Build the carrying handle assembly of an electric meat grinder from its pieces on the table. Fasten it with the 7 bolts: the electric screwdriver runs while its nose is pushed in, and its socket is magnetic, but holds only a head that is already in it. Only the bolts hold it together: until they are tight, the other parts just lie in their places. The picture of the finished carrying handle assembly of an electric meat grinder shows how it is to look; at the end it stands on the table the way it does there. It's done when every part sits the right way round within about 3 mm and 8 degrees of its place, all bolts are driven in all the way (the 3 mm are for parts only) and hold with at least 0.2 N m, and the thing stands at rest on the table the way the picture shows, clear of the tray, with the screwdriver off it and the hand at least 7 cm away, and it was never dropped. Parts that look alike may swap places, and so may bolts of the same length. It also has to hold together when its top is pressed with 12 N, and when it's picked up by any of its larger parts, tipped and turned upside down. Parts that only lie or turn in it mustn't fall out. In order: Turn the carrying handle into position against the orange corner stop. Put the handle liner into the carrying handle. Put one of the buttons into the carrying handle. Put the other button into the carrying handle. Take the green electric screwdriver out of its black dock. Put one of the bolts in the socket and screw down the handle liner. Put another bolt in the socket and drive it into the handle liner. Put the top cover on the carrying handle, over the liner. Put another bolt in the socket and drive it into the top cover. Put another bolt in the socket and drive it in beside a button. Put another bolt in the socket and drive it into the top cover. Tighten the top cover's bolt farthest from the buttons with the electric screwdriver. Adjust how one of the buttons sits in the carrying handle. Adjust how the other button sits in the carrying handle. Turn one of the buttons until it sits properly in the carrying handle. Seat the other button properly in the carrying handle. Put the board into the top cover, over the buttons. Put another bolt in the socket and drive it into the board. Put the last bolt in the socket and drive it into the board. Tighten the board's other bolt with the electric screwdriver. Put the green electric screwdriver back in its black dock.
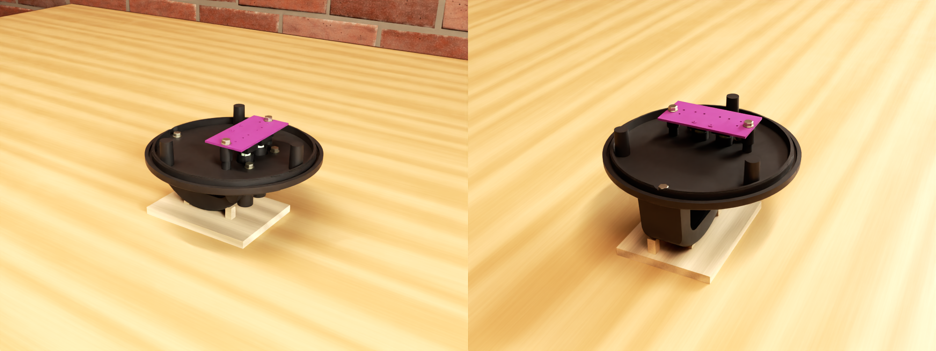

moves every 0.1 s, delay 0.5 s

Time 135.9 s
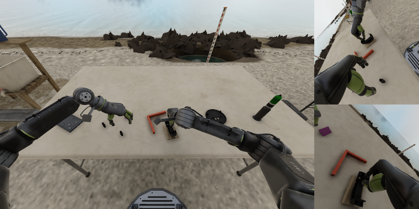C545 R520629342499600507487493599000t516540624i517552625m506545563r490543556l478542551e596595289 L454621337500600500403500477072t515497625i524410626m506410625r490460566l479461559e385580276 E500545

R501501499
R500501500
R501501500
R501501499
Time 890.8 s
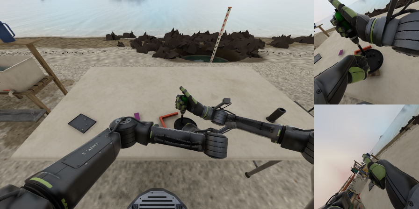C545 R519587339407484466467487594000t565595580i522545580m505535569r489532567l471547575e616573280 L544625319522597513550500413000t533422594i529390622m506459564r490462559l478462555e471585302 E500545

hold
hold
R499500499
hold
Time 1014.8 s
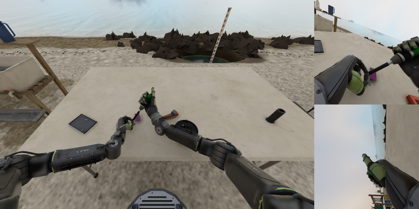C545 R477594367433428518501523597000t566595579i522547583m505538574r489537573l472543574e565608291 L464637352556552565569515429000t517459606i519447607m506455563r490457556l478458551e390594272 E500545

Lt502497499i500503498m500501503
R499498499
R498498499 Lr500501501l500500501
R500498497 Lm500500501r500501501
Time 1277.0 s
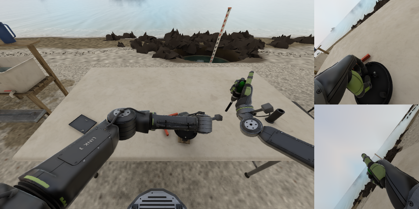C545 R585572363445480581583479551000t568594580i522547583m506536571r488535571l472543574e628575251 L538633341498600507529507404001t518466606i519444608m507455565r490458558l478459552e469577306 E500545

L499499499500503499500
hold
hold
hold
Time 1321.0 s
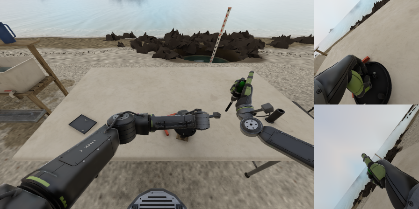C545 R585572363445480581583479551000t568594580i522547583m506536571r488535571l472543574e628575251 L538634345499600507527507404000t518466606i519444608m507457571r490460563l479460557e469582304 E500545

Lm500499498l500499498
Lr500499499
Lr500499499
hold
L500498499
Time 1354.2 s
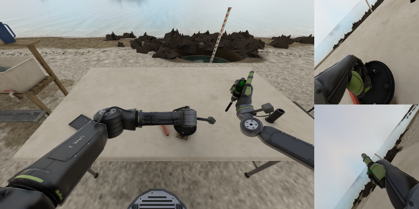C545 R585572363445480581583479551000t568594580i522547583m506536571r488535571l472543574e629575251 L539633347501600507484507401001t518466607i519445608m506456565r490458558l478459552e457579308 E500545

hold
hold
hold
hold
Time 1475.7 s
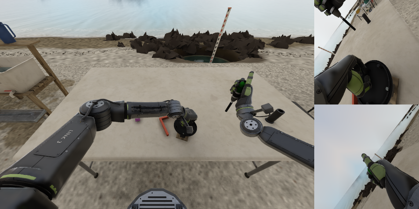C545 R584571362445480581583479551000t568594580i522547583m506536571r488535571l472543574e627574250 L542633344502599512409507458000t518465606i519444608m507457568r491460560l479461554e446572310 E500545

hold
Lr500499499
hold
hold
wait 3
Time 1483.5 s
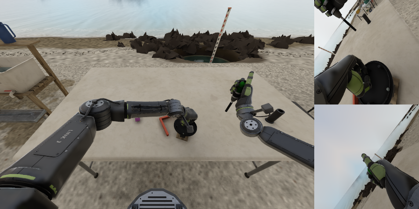C545 R584571362445480581583479551000t568594580i522547583m506536571r488535571l472543574e627574250 L543632344502599512409507458001t518466606i519444608m507456564r490458557l479459552e446571311 E500545

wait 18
L498499498
hold
L498499498
L498499498
hold
hold
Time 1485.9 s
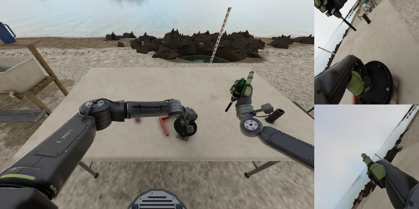C545 R584571362445480581583479551000t568594580i522547583m506536571r488535571l472543574e627574250 L542632344502599512409507458001t518466606i519444608m507456564r490458557l479459552e446571311 E500545

hold
L499499499
hold
hold
hold
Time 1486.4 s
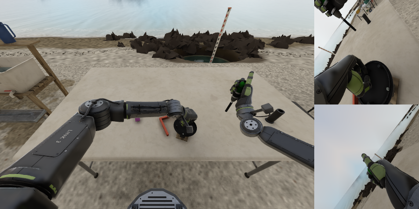C545 R584571362445480581583479551000t568594580i522547583m506536571r488535571l472543574e627574250 L542632343502599512409507458001t517466606i519444608m507456564r490458557l479459552e446571310 E500545

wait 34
L500499500
hold
L500499499
L500499499
hold
hold
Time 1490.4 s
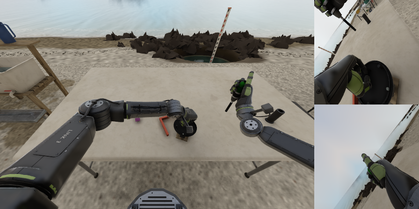C545 R584571362445480581583479551000t568594580i522547583m506536571r488535571l472543574e627574250 L542632344502599512409507458001t517466606i519444608m507456564r490458557l479459552e446571310 E500545

hold
hold
hold
hold
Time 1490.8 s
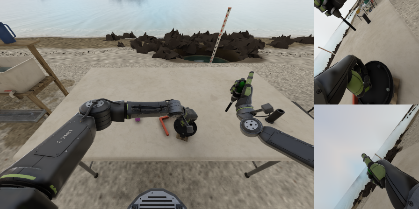C545 R584571362445480581583479551000t568594580i522547583m506536571r488535571l472543574e627574250 L543632344502599512409507458001t517466606i519444608m507456564r490458557l479459552e446571310 E500545

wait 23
Lt500496498
hold
hold
hold
hold
hold
hold
hold
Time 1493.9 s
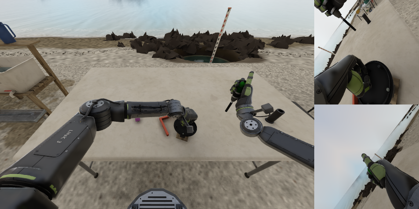C545 R584571362445480581583479551000t568594580i522547583m506536571r488535571l472543574e627574250 L543632344502599512409507458001t517466606i519444608m507456564r490458557l479459552e446571310 E500545

hold
L498498499
hold
L497498499
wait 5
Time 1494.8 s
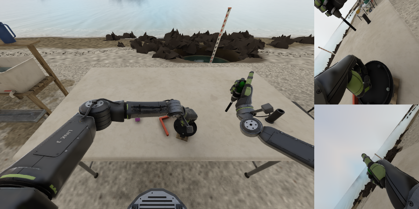C545 R584571362445480581583479551000t568594580i522547583m506536571r488535571l472543574e627574250 L542632344502599512409507458001t517465606i519444608m507456564r490458557l479459552e446571311 E500545

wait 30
Li501503499
hold
hold
Li500504498
hold
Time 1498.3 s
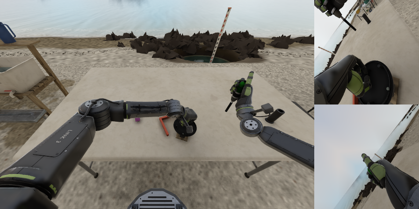C545 R584571362445480581583479551000t568594580i522547583m506536571r488535571l472543574e627574250 L542632344502599512409507458001t517465606i519444608m507456564r490458557l479459552e446571311 E500545

Lt501496498
hold
hold
hold
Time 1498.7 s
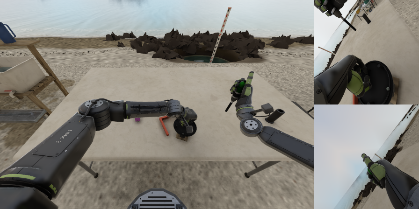C545 R584571362445480581583479551000t568594580i522547583m506536571r488535571l472543574e627574250 L542632344502599512409507458001t517465606i519444608m507456564r490458557l479459552e446571311 E500545

hold
hold
hold
hold
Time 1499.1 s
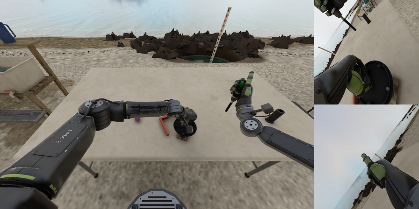C545 R584571362445480581583479551000t568594580i522547583m506536571r488535571l472543574e627574250 L542632344502599512409507458001t518465606i518444608m507456564r490458557l479459552e446571311 E500545

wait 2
L500499499
hold
L501498499
L501498499
hold
Lt500496498
hold
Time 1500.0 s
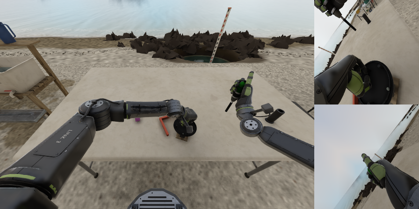C545 R584571362445480581583479551000t568594580i522547583m506536571r488535571l472543574e627574250 L542632344502599512409507458001t518465606i518444608m507456564r490458557l479459552e446571311 E500545

hold
hold
Li501505498
hold
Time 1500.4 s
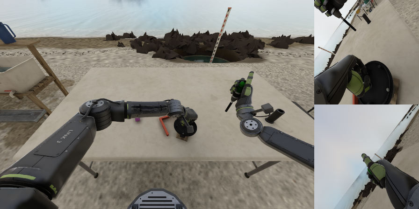C545 R584571362445480581583479551000t568594580i522547583m506536571r488535571l472543574e627574250 L543632344502599512409507458001t518465606i518444608m507456564r490458557l479459552e446571310 E500545

hold
hold
hold
hold
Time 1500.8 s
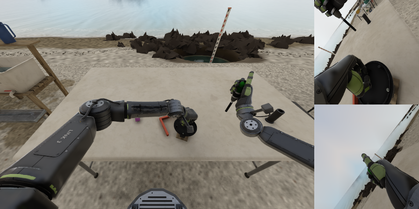C545 R584571362445480581583479551000t568594580i522547583m506536571r488535571l472543574e627574250 L543632344502599512409507458001t517465606i518444608m507456564r490458557l479459552e446571310 E500545

hold
hold
hold
hold
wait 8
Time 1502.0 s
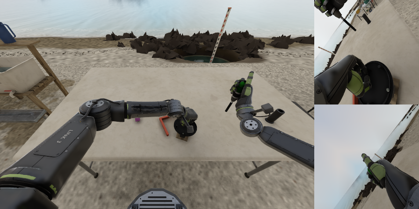C545 R584571362445480581583479551000t568594580i522547583m506536571r488535571l472543574e627574250 L543632344502599512409507458001t517465606i519444609m507456564r490458557l479459552e446571310 E500545

hold
hold
hold
hold
Li501505497
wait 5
Lt501496499
hold
hold
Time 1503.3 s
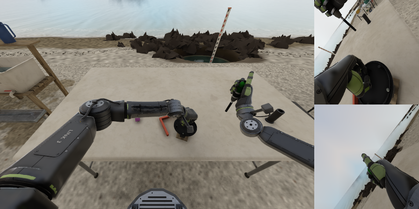C545 R584571362445480581583479551000t568594580i522547583m506536571r488535571l472543574e627574250 L543632344502599512409507458001t517466606i519444608m507456564r490458557l479459552e446571310 E500545

hold
hold
L499499499500499500500
L499499499500498500500
L499499499500498500500
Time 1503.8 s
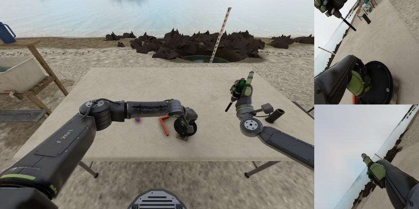C545 R584571362445480581583479551000t568594580i522547583m506536571r488535571l472543574e627574250 L543632344502599512409507458001t517466607i519445608m507456564r490458557l479459552e446571310 E500545

L499498499500497500500
L499498498500497500500
L498498498500497499500
L498499499500497500500
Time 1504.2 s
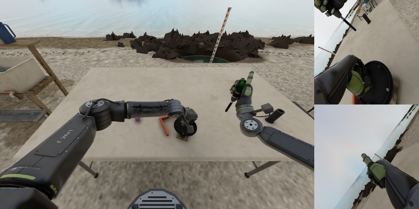C545 R584571362445480581583479551000t568594580i522547583m506536571r488535571l472543574e627574250 L543632344502599512410507457001t517466607i519445608m507456564r490458557l479459552e447571310 E500545

L498499499500497500500t501495498
L498499498500498500500
L498499499500498500500
L498499499501498500500
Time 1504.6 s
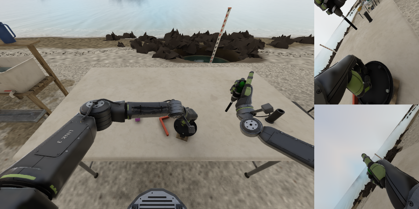C545 R584571362445480581583479551000t568594580i522547583m506536571r488535571l472543574e627574250 L543632343501599512412507454001t517466607i519445608m507456564r490458557l479459552e446572310 E500545

hold
hold
hold
hold
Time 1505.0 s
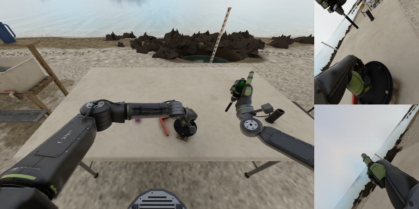C545 R584571362445480581583479551000t568594580i522547583m506536571r488535571l472543574e627574250 L542632343501599512413507450001t517466607i519445608m507456564r490458557l479459552e446572310 E500545

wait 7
Li501504498
hold
hold
hold
hold
hold
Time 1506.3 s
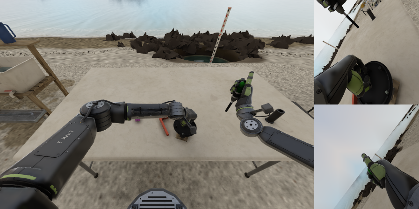C545 R584571362445480581583479551000t568594580i522547583m506536571r488535571l472543574e627574250 L542632343501599512414507449001t517466607i519444608m507456564r490458557l479459552e446572310 E500545

hold
hold
hold
hold
Lt501495497
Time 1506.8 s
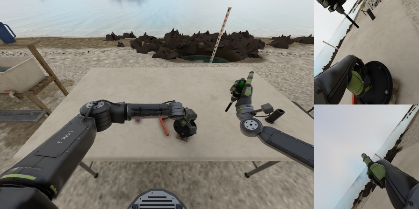C545 R584571362445480581583479551000t568594580i522547583m506536571r488535571l472543574e627574250 L542632343501599512414507449000t517465607i519444608m507456564r490458557l479459552e446572310 E500545

hold
hold
hold
hold
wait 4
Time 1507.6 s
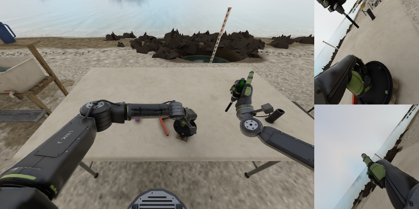C545 R584571362445480581583479551000t568594580i522547583m506536571r488535571l472543574e627574250 L542632343501599512414507449000t517465607i519444608m507456564r490458557l479459552e446572310 E500545

hold
hold
Li500504498
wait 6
L500499499
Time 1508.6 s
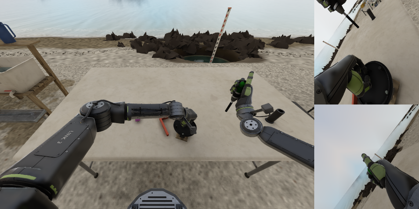C545 R584571362445480581583479551000t568594580i522547583m506536571r488535571l472543574e627574250 L542632343501599512414507449000t518465607i519444609m507456564r490458557l479459552e446572310 E500545

hold
L500499499t501496498
L500498500
L501498500
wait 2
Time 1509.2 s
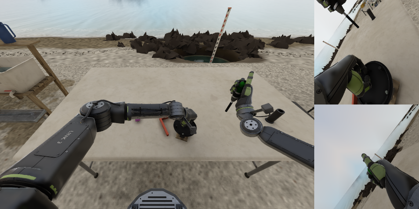C545 R584571362445480581583479551000t568594580i522547583m506536571r488535571l472543574e627574250 L542632343501599512414507449000t518465607i519444609m507456564r490458557l479459552e447573310 E500545

L499499499
hold
hold
hold
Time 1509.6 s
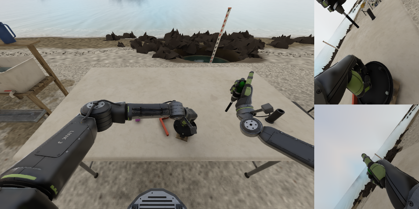C545 R584571362445480581583479551000t568594580i522547583m506536571r488535571l472543574e627574250 L543632344501599512414507449001t518466607i519444609m507456564r490458557l479459552e447572310 E500545

hold
hold
hold
hold
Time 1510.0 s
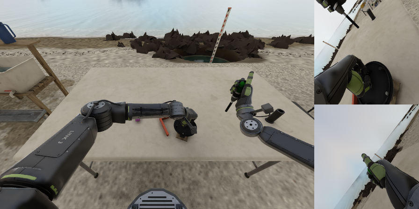C545 R584571362445480581583479551000t568594580i522547583m506536571r488535571l472543574e627574250 L543632344501599513414507449001t518466607i519444609m507456564r490458557l479459552e447573310 E500545

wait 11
Li501504497
hold
hold
hold
hold
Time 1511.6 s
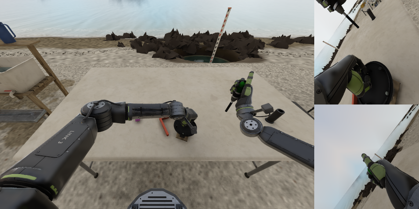C545 R584571362445480581583479551000t568594580i522547583m506536571r488535571l472543574e627574250 L543632344501599512414507449001t518466607i519444609m507456564r490458557l479459552e447573310 E500545

hold
hold
hold
hold
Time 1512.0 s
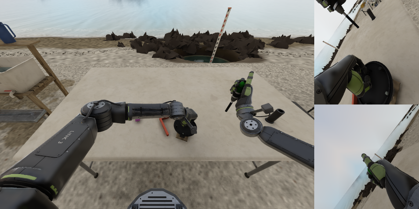C545 R584571362445480581583479551000t568594580i522547583m506536571r488535571l472543574e627574250 L543632344501599512414507449001t518466607i519444608m507456564r490458557l479459552e447573310 E500545

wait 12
L499498499500498500500
L499498499500497500500
L499499498500497500500
L498499498500498500500
L498499498500498500500
L498499499500497500500
L499499499500497500500e502498501
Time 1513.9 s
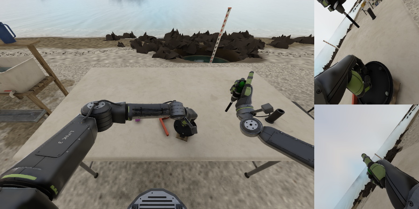C545 R584571362445480581583479551000t568594580i522547583m506536571r488535571l472543574e627574250 L542632344500599512415507447000t518466607i519445608m507456564r490458557l479459552e447573310 E500545

L499499498500497500500
L499498498500497500500
hold
L499499499500499499500i500503499
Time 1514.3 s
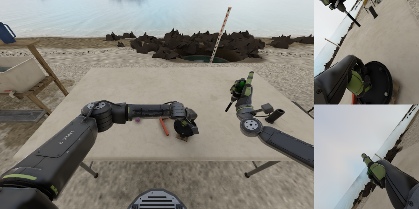C545 R584571362445480581583479551000t568594580i522547583m506536571r488535571l472543574e627574250 L542632344500599512417507444000t518465607i519445608m507456564r490458557l479459552e447573310 E500545

L499499499
hold
Lt501495497i501504498
hold
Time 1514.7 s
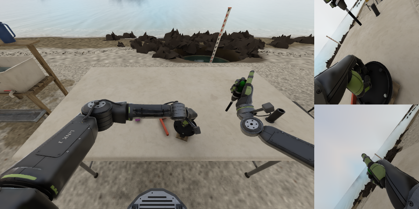C545 R585571363445480581583478551000t568594580i522547583m506536571r488535571l472543574e629575251 L543632344499599512420507441000t518465607i519445608m507456564r490458557l479459552e449573311 E500545

hold
hold
hold
hold
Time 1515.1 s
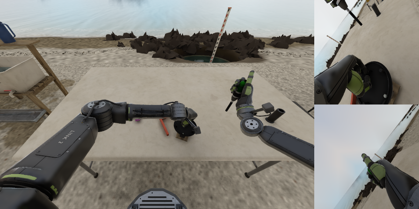C545 R585571363445480581583479551000t568594580i522547583m506536571r488535571l472543574e629575251 L543632344500599512420507441000t518465607i519445608m507456564r490458557l479459552e449573311 E500545

hold
hold
hold
hold
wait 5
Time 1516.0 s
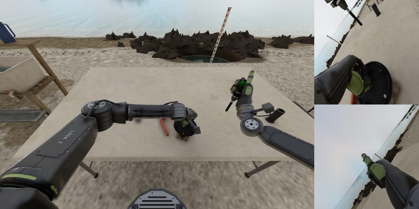C545 R585571363445480581583479551000t568594580i522547583m506536571r488535571l472543574e629575251 L543632344500599512420507441000t518465606i519445608m507456564r490458557l479459552e449573311 E500545

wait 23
L500499499
hold
L500499500
hold
hold
hold
hold
hold
hold
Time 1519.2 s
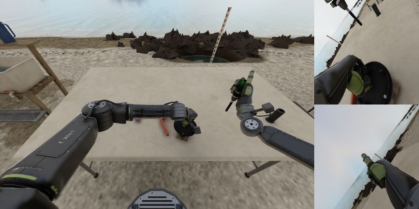C545 R585571363445480581583479551000t568594580i522547583m506536571r488535571l472543574e629575251 L544632344500599512420507441000t518465606i519445608m507456564r490458557l479459552e449574311 E500545

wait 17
Lt501495498
hold
hold
hold
hold
hold
hold
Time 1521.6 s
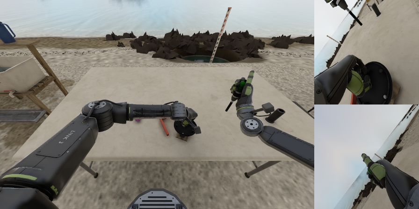C545 R585571363445480581583479551000t568594580i522547583m506536571r488535571l472543574e629575251 L544632345500599512420507441000t518465606i519445608m507456564r490458557l479459552e449574311 E500545

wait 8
L499499499500499500500
L499499499500498500500
L499499499500497500500
L499499499500497500500
L499498499501497500500
L499498498501497500500
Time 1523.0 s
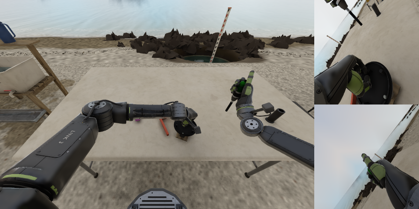C545 R585571363445480581583479551000t568594580i522547583m506536571r488535571l472543574e629575251 L544632345500599512420507440000t518465606i519445608m507456564r490458557l479459552e449574311 E500545

L499499498500498500500t500496498i500504498
L498499499500498500500
L499499499500500500500
Lt500499500i500502500
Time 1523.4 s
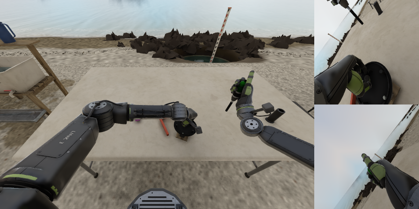C545 R585571363445480581583479551000t568594580i522547583m506536571r488535571l472543574e629575251 L544632345499599512422507437000t518465606i519445608m507456564r490458557l479459552e450574311 E500545

hold
Lt500498500
Lt500497499i500503499
hold
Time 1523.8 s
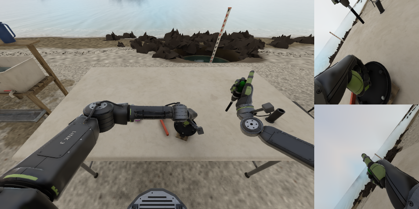C545 R585571363445480581583479551000t568594580i522547583m506536571r488535571l472543574e629575251 L543632344499599512425507435000t518461605i519448606m507456564r490458557l479459552e450574311 E500545

hold
Lt500497499
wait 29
L500498500
hold
L500499499
L500499499
hold
L500498500
hold
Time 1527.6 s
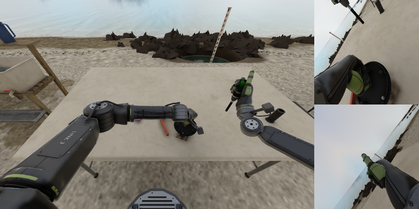C545 R585571363445480581583479551000t568594580i522547583m506536571r488535571l472543574e629575251 L544632344499599512424507436000t518461605i519449607m507456564r490458557l479459552e450574311 E500545

hold
hold
hold
hold
